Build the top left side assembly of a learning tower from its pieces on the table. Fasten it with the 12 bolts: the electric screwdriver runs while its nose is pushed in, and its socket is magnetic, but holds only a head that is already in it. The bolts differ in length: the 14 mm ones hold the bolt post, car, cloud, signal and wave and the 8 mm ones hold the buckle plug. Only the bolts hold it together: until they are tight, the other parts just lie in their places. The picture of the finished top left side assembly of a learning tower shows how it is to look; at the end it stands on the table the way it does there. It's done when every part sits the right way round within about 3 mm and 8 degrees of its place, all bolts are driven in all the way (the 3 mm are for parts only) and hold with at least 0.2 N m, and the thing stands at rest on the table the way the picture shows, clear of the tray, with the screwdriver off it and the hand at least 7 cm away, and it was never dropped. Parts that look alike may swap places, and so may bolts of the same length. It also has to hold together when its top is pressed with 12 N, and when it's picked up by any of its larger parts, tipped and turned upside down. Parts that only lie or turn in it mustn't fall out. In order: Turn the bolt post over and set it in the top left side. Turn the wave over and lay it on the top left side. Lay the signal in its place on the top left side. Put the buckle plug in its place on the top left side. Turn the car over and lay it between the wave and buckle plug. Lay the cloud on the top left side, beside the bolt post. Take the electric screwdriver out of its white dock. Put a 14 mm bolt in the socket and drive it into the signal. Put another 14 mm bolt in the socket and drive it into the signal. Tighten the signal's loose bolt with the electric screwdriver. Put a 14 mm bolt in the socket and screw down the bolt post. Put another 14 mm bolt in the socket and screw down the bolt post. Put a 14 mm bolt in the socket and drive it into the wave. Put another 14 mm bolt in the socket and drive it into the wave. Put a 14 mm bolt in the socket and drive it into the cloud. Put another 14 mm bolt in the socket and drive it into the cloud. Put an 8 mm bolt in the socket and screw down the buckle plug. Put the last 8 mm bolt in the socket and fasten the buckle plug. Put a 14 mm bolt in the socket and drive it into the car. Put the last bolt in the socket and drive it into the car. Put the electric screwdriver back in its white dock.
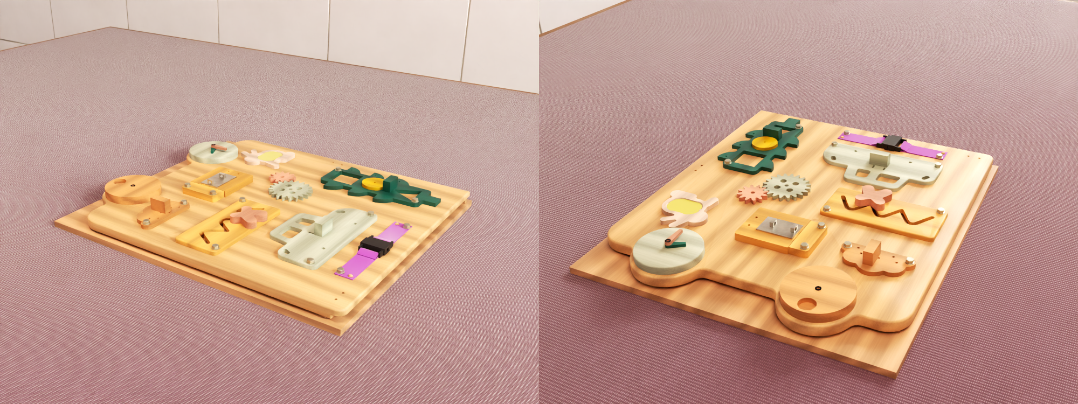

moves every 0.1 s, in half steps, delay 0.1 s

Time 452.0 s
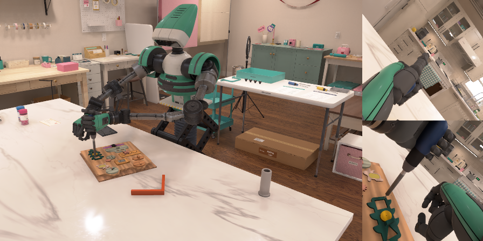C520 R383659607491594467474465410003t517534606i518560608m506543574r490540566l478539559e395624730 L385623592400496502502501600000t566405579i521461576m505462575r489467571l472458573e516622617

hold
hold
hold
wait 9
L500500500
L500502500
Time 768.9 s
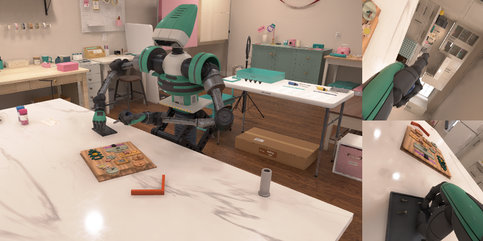C520 R388680684504599485523484404003t518534606i518560608m507544574r490540566l478539560e393601788 L431612601434426486544447572000t566405579i522463574m505464574r489471566l472461571e554635627

R500504500
R501506502
R501508502t500502501i500497500
Rt500504501i500495500
Ri500495500
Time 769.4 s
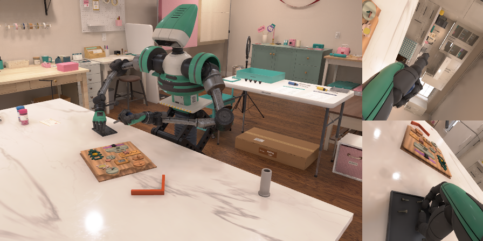C520 R387681684503599485523484404000t517537605i518558608m507544574r490540566l478539560e393601788 L431612601434426486544447572000t566405579i522463574m505464573r489471566l472461571e554635627

R502504499i501494499
Ri501495499
R502506499t500501501
Rt500497501i500499500
Rt501500500i500497499m500500499r500500498l501501498
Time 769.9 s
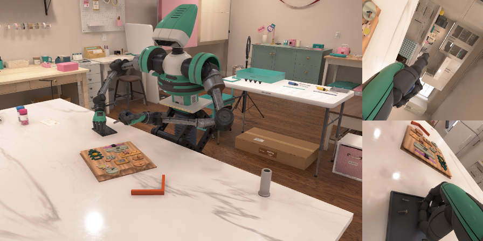C520 R388681684503599485523484404000t517539605i519553608m507544574r490540566l478539560e393601788 L431612601434426486544447572000t566405579i522463574m505464573r489471566l472461571e554635627

Ri500497498m500500497r500500497
Rt501501500r500500497l501500497
R501504502m500500497r500500497l500500497
Rm500500497r500500497
Rm500500497r500500497l500500498
Rm500500497r500501497l500501498e506512504
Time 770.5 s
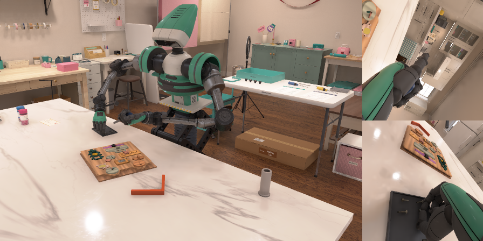C520 R388681683504599485523484404000t517539605i519552607m507544569r490540562l479539556e393602788 L431612601434426486544447572000t566405579i522463574m505464573r489471566l472461571e554635627

Rm500500497
Rl500501498
Rr500501499
hold
R501502502
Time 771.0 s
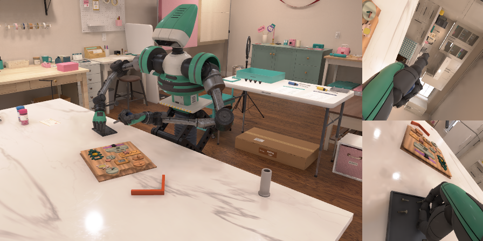C520 R388681683504599485523484404000t518539605i519552607m507544566r490542558l478541553e394603788 L431612601434426486544447572000t566405579i522463574m505464573r489471566l472461571e554635627

R501500502
R501498502
R500496500t500502500
R500490500
R502482499
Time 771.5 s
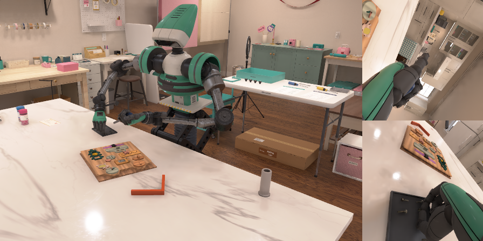C520 R387680684504599485523484404000t518539605i519552607m507544566r490542558l478541553e394602788 L431612601434426486544447572000t566405579i522463574m505464573r489471566l472461571e554635627

R500476500i500497499
R500472500
R500474500t500502499
R501482502t500503499
R501490502
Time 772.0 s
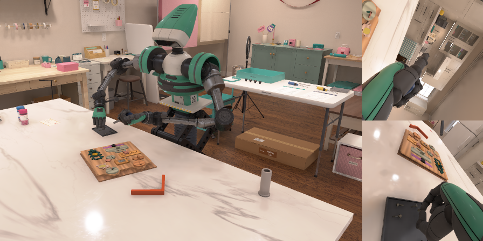C520 R388674684504599485523484404000t518539606i519552608m507544566r490542558l478541553e393599790 L431612601434426486544447572000t566405579i522463574m505464573r489471566l472461571e554635627

R500496500499500498500
Ri501497498
hold
hold
Rm500501500
